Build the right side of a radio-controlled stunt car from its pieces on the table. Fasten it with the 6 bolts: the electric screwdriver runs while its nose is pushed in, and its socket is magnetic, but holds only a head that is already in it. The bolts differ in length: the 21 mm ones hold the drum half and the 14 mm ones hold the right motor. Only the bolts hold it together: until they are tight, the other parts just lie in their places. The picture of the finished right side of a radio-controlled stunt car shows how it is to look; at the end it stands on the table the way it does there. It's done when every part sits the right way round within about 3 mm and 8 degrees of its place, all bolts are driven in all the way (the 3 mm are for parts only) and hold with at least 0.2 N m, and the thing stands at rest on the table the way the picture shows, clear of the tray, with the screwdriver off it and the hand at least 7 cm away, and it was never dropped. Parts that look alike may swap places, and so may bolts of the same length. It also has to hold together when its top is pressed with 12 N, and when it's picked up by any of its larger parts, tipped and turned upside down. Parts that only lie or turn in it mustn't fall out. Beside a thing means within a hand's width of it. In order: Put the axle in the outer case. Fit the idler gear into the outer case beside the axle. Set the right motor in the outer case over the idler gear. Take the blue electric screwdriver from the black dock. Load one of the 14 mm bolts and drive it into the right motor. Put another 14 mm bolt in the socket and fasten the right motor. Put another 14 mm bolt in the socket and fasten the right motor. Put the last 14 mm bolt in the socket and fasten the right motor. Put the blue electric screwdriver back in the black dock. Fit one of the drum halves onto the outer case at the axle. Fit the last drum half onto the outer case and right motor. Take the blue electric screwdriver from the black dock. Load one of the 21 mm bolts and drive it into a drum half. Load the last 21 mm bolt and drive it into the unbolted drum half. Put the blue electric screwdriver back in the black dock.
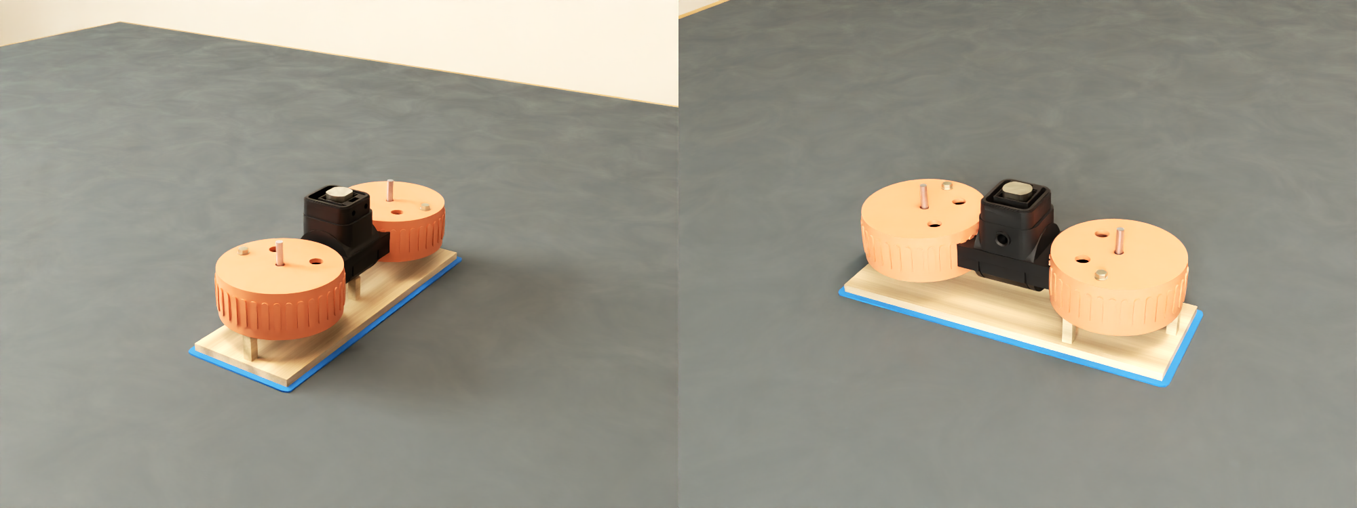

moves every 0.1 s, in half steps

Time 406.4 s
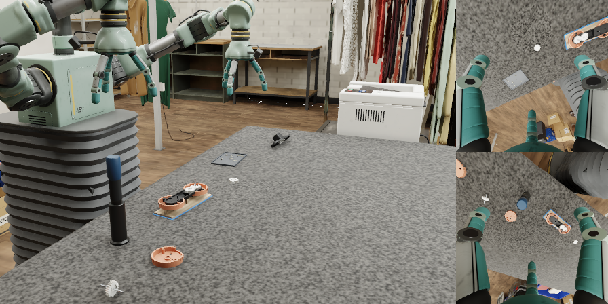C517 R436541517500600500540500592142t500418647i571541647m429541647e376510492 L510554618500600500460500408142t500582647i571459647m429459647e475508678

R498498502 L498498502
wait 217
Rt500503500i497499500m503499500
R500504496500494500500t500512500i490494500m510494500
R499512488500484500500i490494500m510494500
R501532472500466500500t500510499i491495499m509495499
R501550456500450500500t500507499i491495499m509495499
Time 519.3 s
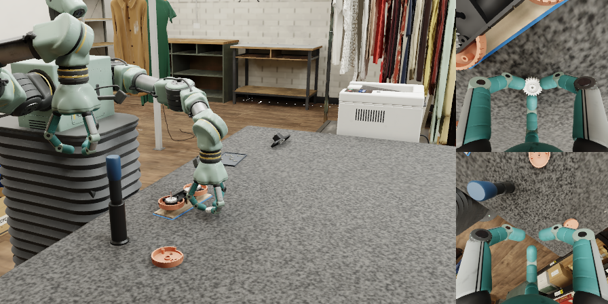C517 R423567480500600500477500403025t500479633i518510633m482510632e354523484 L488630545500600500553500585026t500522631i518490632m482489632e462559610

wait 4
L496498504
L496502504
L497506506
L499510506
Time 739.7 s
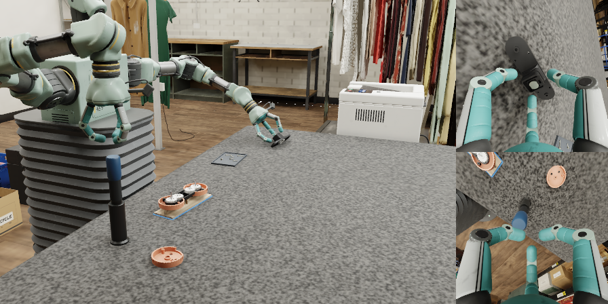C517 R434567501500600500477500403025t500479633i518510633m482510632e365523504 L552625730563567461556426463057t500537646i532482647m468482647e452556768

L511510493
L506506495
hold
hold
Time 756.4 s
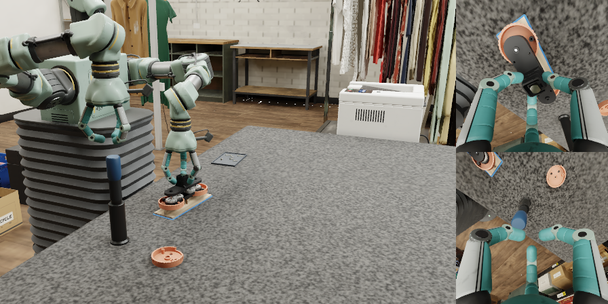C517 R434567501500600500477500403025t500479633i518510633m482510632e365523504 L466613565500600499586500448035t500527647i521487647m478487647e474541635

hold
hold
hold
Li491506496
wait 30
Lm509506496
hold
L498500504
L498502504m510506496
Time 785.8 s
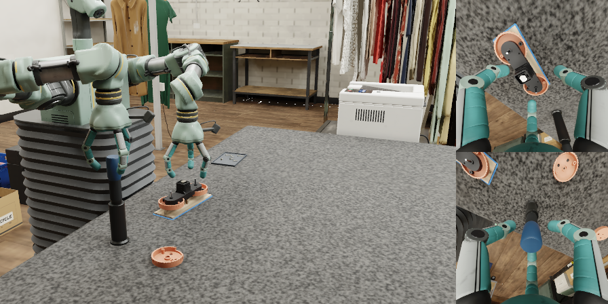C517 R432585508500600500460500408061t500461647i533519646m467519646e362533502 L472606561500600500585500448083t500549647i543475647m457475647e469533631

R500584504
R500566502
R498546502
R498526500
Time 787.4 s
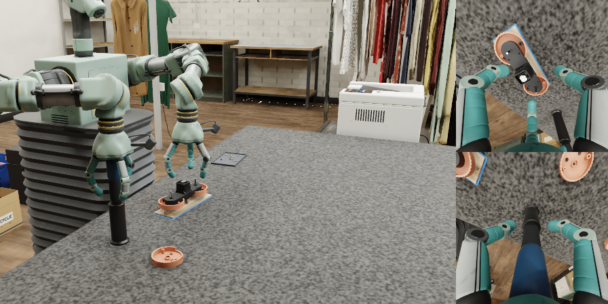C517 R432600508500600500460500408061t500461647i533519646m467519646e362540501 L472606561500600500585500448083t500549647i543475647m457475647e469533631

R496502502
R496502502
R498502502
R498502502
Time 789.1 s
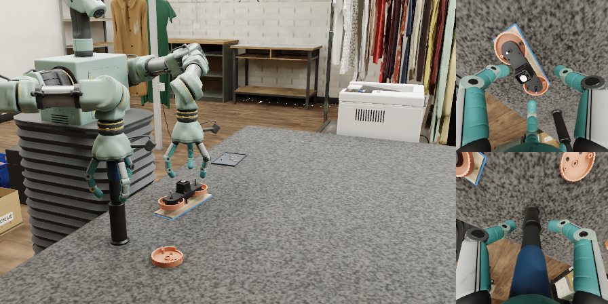C517 R432601508500600500460500408061t500461647i533519646m467519646e362540500 L472606561500600500585500448083t500549647i543475647m457475647e469533631

R498512502t500504500i497498500m502499501
Rt500506500i496498500m504498501
R498512500i496498500m504498500
Rt500506500i496498500m505497500
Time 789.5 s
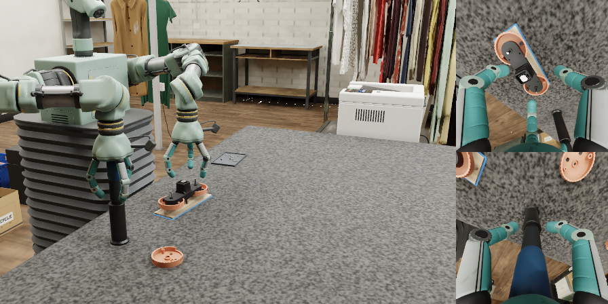C517 R432601508500600500460500408052t500467647i530517646m470518647e362540500 L472606562500600500585500448083t500549647i543475647m457475647e469533631

Rt500506500i496498500m505497500
Rt500506500i496498500
Rt500506500i496498500m505497500
Rt500506500i496497500m505497500
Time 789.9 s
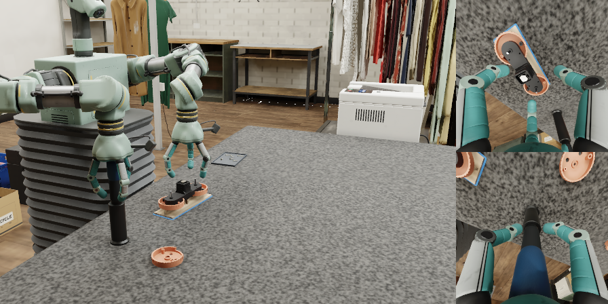C517 R432601508500600500460500408040t500474647i525515646m475514647e362540500 L472606562500600500585500448083t500549647i543475647m457475647e469534631

Rt500506500i496497500m505497500
Rt500506500i496497500m505497500
Rt500506500i496498500m505497500
Rt500500499i496498500m505497499
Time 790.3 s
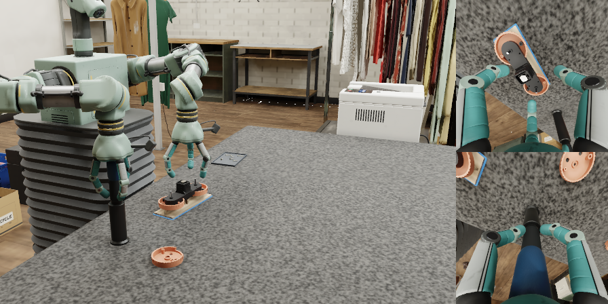C517 R432601508500600500460500408029t500479648i521512646m480512647e362540500 L472606562500600500585500448083t500549647i543475647m457475647e469534631

Rt500500499i496498500m501499499
R496514500i496498500
Ri496498500
Ri496498500
Rt500509496i490494494m511494495
Rt500519491i478487486m523487487
Rt500527485i469482476m532482477
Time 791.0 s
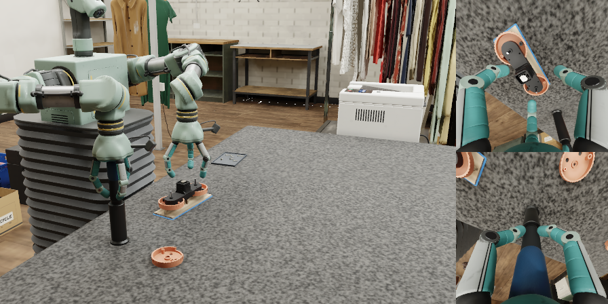C517 R432601508500600500460500408024t500480646i516509646m482510646e362540500 L472606562500600500585500448083t500549647i543475647m457475647e469534631

Rm531482478
Rt500525486
hold
Ri471483478
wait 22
Lt500501500
Lt500506501i504497501m495497501
Lt500513502i514492502m486492502
Lt500523501i522487501m477487501
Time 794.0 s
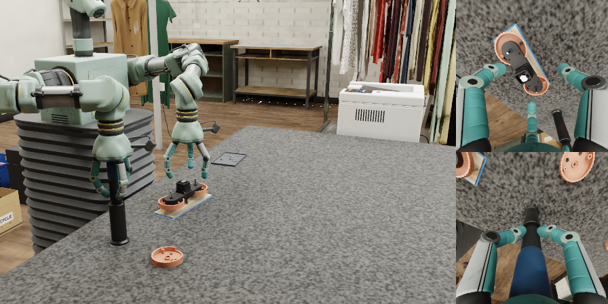C517 R432601508501600500460500408023t500481646i515509646m482510646e362540500 L472606562500600500585500448102t500558649i552470648m448470648e469534631

Lt500527499i523487499m477487499
Lt500517499
Lt500510498
Lt500504498
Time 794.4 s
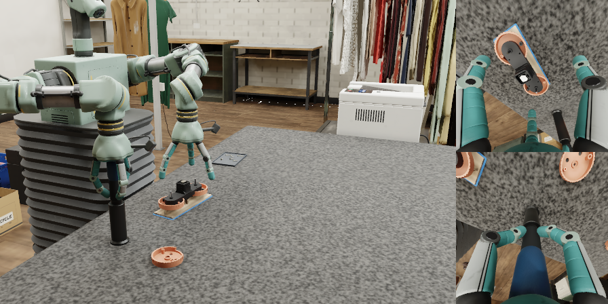C517 R432601508501600500460500408023t500481646i515509646m482510646e362540500 L472606562500600500585500448142t500581647i570459647m430459647e469534631

Lt500503499
Lt500501500
hold
Lt500499500
L500498504500502500500
R496508500 L502498514500508500500
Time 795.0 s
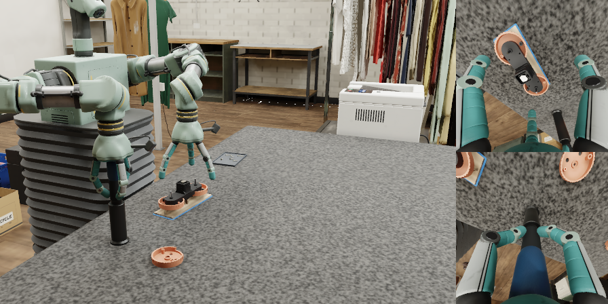C517 R432601508501600500460500408023t500481646i515509646m482510646e362540500 L472606562500600500585500447142t500582647i570459647m429459647e469534631

R496502500 L505500530500518500500
R496490500 L512502555500534500500
R496474500 L521504578500552500500
R496450502 L526508604500568500500
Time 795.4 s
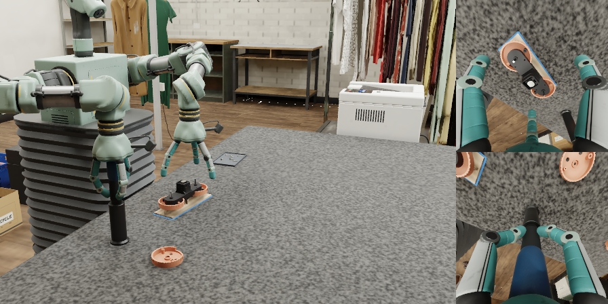C517 R432601508500600500460500408023t500480646i515509646m482510646e362540500 L473606568500600500577500436142t500582646i570459647m429459647e473532637

R496422502 L528508624500582500500
R499398506 L529508636500588500500
R501386508 L532506639500592500500
R503380512502500498500 L534506639500594500500
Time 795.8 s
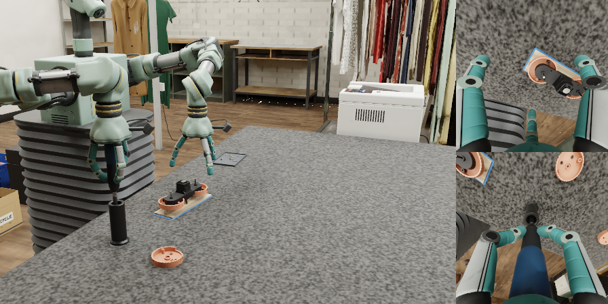C517 R432590507500600500460500408023t500481646i515509646m482510646e362535501 L477608584500600500547500412142t500582646i570459647m429459647e483529654

R506386517506502495500 L534506639500594500500
R512402533511508493500 L532506641500594500500
R518424552519512488500 L532504643502594500500
R530448573528516483500i471482477 L532504641502594500500
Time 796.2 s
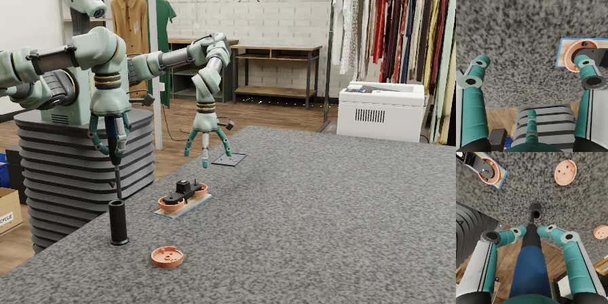C517 R434573511503600505458506410023t500481646i515509646m482511646e363529503 L484609607500600500493500400142t500582646i570459647m429459647e489526674

R538466590538520478500 L530506642502594502500
R546480600543524475500 L530506642500594502500
R548488607547526474500 L532508639500594500500
R549490611552526476500 L532508639500594500500
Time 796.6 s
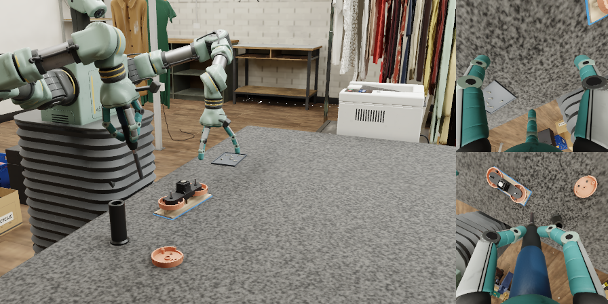C517 R441569526517596523450529418023t500481646i515509646m482511646e364533502 L489610629500600500446500416142t500582646i570459647m429459647e490525695

R549492613554524476500e503536494 L534508637500594500500
R547492611554524478500 L534508639502594500500
R544492608552522480500 L533508635502592500500e473510620
R541492596548520482500 L530508625502586500500e472520612
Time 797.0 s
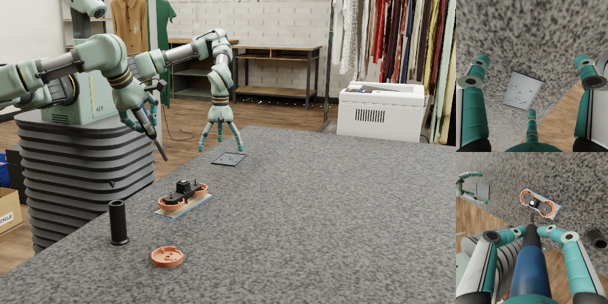C517 R449568543531584545446555436023t500481646i515509646m482511646e364538501 L494612650500600500412500452142t500582646i571459647m429459647e487525714

R535494581541516487500 L526508608500574500500e475530599
R525496560531512490500i470483477m530481478 L519506582500556500500e480530575
R517496540521508494500 L512504555500538500500
R507498523 L506500532
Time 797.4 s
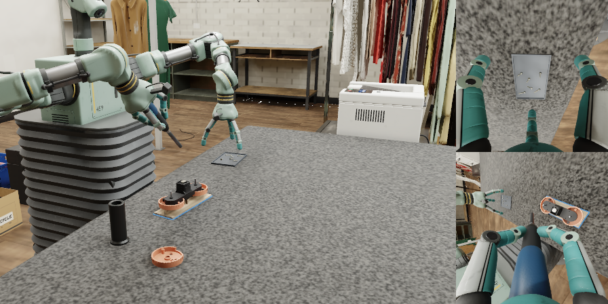C517 R454567554540572557445568452023t500481646i515509646m482511646e365542500 L498613664500600500401500484142t500582646i570459647m429459647e483529728

hold
hold
L498498502
hold
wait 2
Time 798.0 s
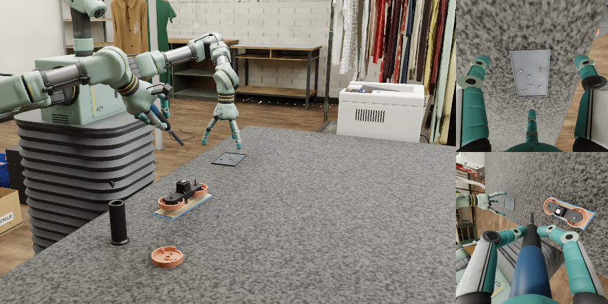C517 R454567556541570558445570454023t500481646i515509646m482511646e365543500 L498613666500600500401500488142t500582646i570459647m429459647e482529730

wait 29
L500500504500502500500t500494500i495503500m505503500
Rm530480477 L503506508500508500500t500488500i490506500m510506500
L510518513500518500500t500488500
L521536522500534500500t500490500i491505499m509505499e505532507
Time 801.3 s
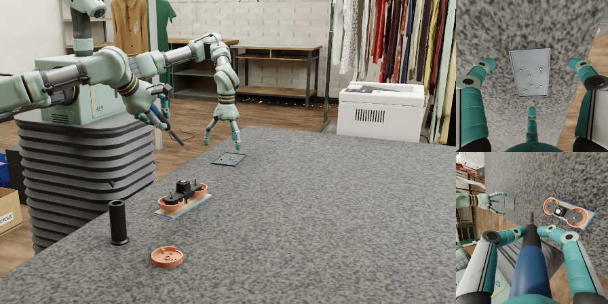C517 R454567555541570558445570454023t500481646i515509646m482511646e365543500 L499614666499600500400500491126t500571647i562465647m438465647e482529730

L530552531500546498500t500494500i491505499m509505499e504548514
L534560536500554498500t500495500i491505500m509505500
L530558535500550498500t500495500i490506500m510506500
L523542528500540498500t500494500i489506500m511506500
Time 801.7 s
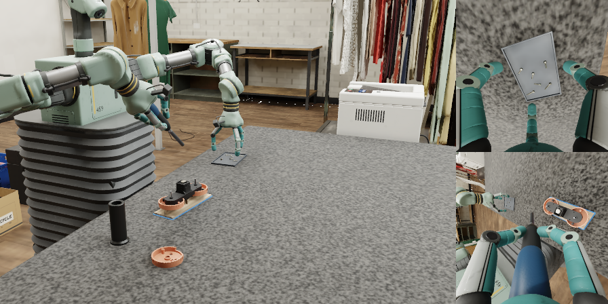C517 R454568556541570558445570454023t500481646i515509646m482511646e365543500 L503623671500600500401500517105t500564647i551470647m448470647e482536733

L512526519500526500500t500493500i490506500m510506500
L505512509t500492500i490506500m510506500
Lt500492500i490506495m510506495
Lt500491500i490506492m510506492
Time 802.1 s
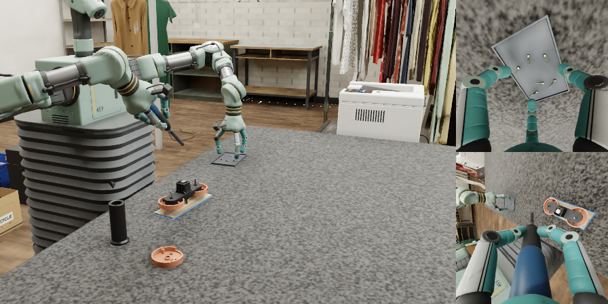C517 R454567556541570558445570454023t500481646i515509646m482511646e365543500 L505626673500600500404500528080t500555647i539478646m461478646e482538733

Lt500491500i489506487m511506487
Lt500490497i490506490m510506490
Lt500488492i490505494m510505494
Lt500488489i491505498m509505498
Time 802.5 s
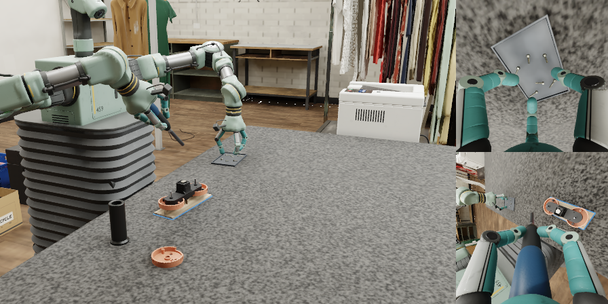C517 R454567556541570558445570454023t500481646i515509646m482511646e365543500 L505627673500600500404500528051t500542644i526485633m474485633e483538733

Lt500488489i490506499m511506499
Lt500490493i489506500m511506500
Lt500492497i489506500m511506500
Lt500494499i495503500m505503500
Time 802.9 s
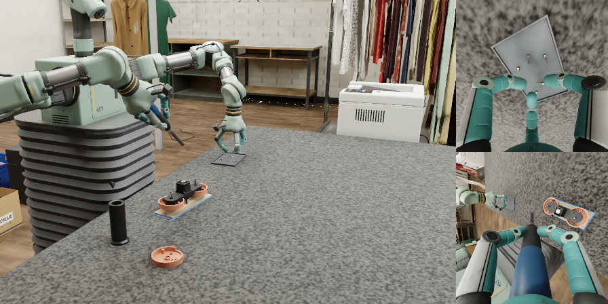C517 R454567556541570558445570454023t500481646i515509646m482511646e365543500 L505627673500600500404500528024t500528633i514492633m486492633e482538733

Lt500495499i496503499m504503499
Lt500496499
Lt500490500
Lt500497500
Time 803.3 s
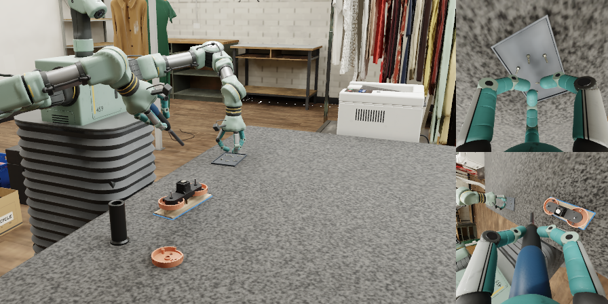C517 R454567556541570558445570454023t500481646i515509646m482511646e365543500 L505627673500600500404500528014t500521632i510494632m490494632e482538733

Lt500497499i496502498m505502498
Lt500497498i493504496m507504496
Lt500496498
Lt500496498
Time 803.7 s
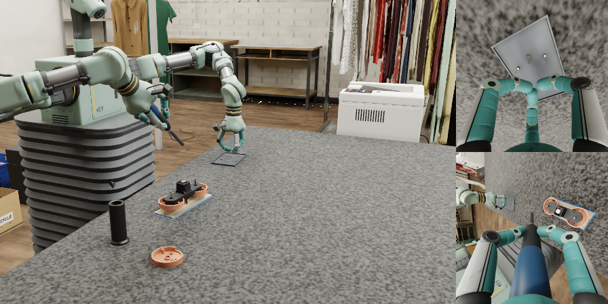C517 R454567556541570558445570454023t500481646i515509646m482511646e365543500 L505626673500600500404500528005t500516631i507497631m493497631e482538733

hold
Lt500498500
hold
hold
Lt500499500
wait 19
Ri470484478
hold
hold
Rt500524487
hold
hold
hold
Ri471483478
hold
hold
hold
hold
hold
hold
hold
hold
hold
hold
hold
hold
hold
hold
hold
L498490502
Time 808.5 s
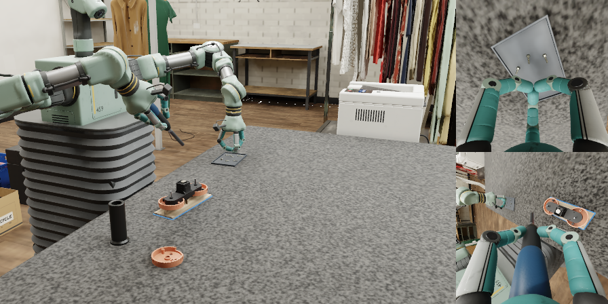C517 R454567556541570558445570454023t500481646i515509646m482511646e365543500 L505627673500600500404500528002t500513630i507497631m493498631e482538733

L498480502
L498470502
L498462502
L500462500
